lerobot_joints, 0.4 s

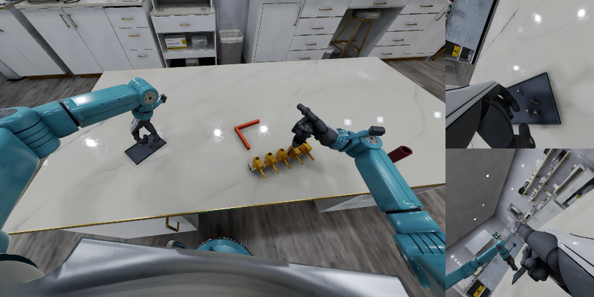R joints 30 37 -16 85 133 -72 5, 464 -165 203, -50 87 7, 87 49 4, 0, tips 64 96 79, 22 32 66, 5 29 64. L joints 80 43 -84 77 70 -103 119, 498 338 37, -30 -29 -91, 5 -95 29, 14, tips 17 -26 107, 18 -68 107, 6 -43 74. Torso joints 251. Base. Camera 163 7 533, 57 6 -82, 10 -100 0
{"right_j1.pos": 29.5, "right_j2.pos": 36.8, "right_j3.pos": -16.4, "right_j4.pos": 85.0, "right_j5.pos": 132.8, "right_j6.pos": -72.1, "right_j7.pos": 5.0, "right_grip.pos": 0, "right_thumb_x.pos": 64.3, "right_thumb_y.pos": 95.8, "right_thumb_z.pos": 79.5, "right_index_x.pos": 21.9, "right_index_y.pos": 32.0, "right_index_z.pos": 65.9, "right_middle_x.pos": 4.9, "right_middle_y.pos": 28.8, "right_middle_z.pos": 63.9, "left_j1.pos": 80.0, "left_j2.pos": 43.4, "left_j3.pos": -84.3, "left_j4.pos": 77.3, "left_j5.pos": 70.1, "left_j6.pos": -103.5, "left_j7.pos": 118.5, "left_grip.pos": 15, "left_thumb_x.pos": 17.5, "left_thumb_y.pos": -26.4, "left_thumb_z.pos": 106.6, "left_index_x.pos": 17.8, "left_index_y.pos": -67.9, "left_index_z.pos": 107.5, "left_middle_x.pos": 6.4, "left_middle_y.pos": -43.3, "left_middle_z.pos": 74.4, "t1.pos": 250.6, "forward.pos": 0.0, "left.pos": 0.0, "turn_left.pos": 0.0}

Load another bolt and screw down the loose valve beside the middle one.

{"right_j1.pos": 29.6, "right_j2.pos": 37.0, "right_j3.pos": -16.4, "right_j4.pos": 85.3, "right_j5.pos": 132.6, "right_j6.pos": -72.0, "right_j7.pos": 5.1, "right_grip.pos": 0, "right_thumb_x.pos": 64.1, "right_thumb_y.pos": 95.9, "right_thumb_z.pos": 79.5, "right_index_x.pos": 21.8, "right_index_y.pos": 35.8, "right_index_z.pos": 60.3, "right_middle_x.pos": 5.3, "right_middle_y.pos": 35.1, "right_middle_z.pos": 56.6, "left_j1.pos": 79.6, "left_j2.pos": 43.3, "left_j3.pos": -85.7, "left_j4.pos": 77.2, "left_j5.pos": 66.2, "left_j6.pos": -105.6, "left_j7.pos": 134.3, "left_grip.pos": 15, "left_thumb_x.pos": 17.4, "left_thumb_y.pos": -26.2, "left_thumb_z.pos": 106.6, "left_index_x.pos": 17.8, "left_index_y.pos": -68.0, "left_index_z.pos": 107.4, "left_middle_x.pos": 6.4, "left_middle_y.pos": -43.2, "left_middle_z.pos": 73.9, "t1.pos": 250.3, "forward.pos": 0.0, "left.pos": 0.0, "turn_left.pos": 0.0}
